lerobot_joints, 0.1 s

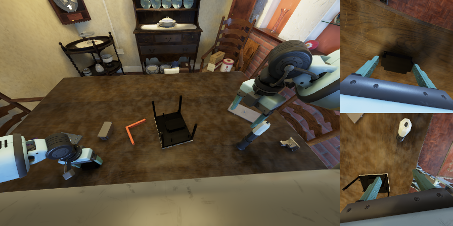R joints 101 64 -72 121 -87 101 125, 399 -301 292, 0 0 -100, -93 -38 0, 85. L joints 96 72 -117 115 68 -57 55, 345 386 27, 0 0 -100, -9 100 0, 92. Torso joints 470. Base. Camera 148 -5 625, 64 -4 -77, -6 -100 0
{"right_j1.pos": 100.7, "right_j2.pos": 63.6, "right_j3.pos": -72.0, "right_j4.pos": 121.1, "right_j5.pos": -86.7, "right_j6.pos": 101.4, "right_j7.pos": 125.0, "right_grip.pos": 77, "left_j1.pos": 96.0, "left_j2.pos": 72.5, "left_j3.pos": -117.1, "left_j4.pos": 114.8, "left_j5.pos": 68.0, "left_j6.pos": -57.3, "left_j7.pos": 54.9, "left_grip.pos": 84, "t1.pos": 470.3, "forward.pos": 0.0, "left.pos": 0.0, "turn_left.pos": 0.0}

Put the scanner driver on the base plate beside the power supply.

{"right_j1.pos": 100.7, "right_j2.pos": 63.6, "right_j3.pos": -72.0, "right_j4.pos": 121.2, "right_j5.pos": -86.7, "right_j6.pos": 101.4, "right_j7.pos": 125.0, "right_grip.pos": 77, "left_j1.pos": 94.7, "left_j2.pos": 71.6, "left_j3.pos": -117.3, "left_j4.pos": 113.7, "left_j5.pos": 67.1, "left_j6.pos": -56.0, "left_j7.pos": 55.3, "left_grip.pos": 84, "t1.pos": 470.3, "forward.pos": 0.0, "left.pos": -0.3, "turn_left.pos": 0.0}
